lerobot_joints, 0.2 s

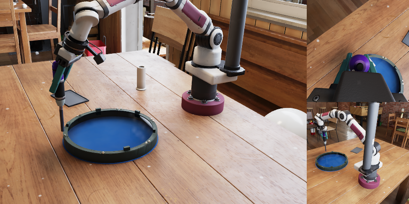R joints -14 48 59 -45 72 48, 583 48 201, 32 -31 -89, -69 -72 0, 30. Camera 787 1018 585, -44 -80 -41, -88 47 3
{"j1.pos": -13.7, "j2.pos": 47.8, "j3.pos": 58.6, "j4.pos": -45.1, "j5.pos": 72.0, "j6.pos": 47.6, "grip.pos": 38}

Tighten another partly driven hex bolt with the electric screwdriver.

{"j1.pos": -13.9, "j2.pos": 47.5, "j3.pos": 59.9, "j4.pos": -45.0, "j5.pos": 71.1, "j6.pos": 48.6, "grip.pos": 0}
